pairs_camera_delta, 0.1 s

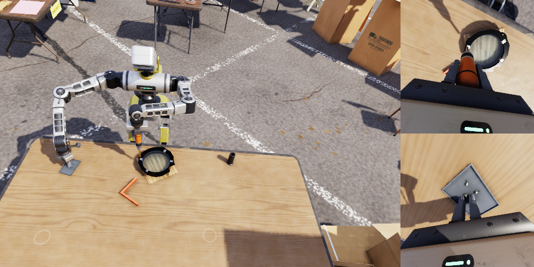R -806 189 1584, -14 69 71, 75 54 -38, 10. L -355 27 1486, -12 67 73, 98 -3 19, 37. Base. Camera 1396, 12 -67 -73

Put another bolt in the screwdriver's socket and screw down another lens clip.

R: position x=+0 y=+0 z=+0 grip=-3 | L: position x=+0 y=-1 z=-1 grip=-10 | base forward=+0 left=+0 turn_left=+0.0
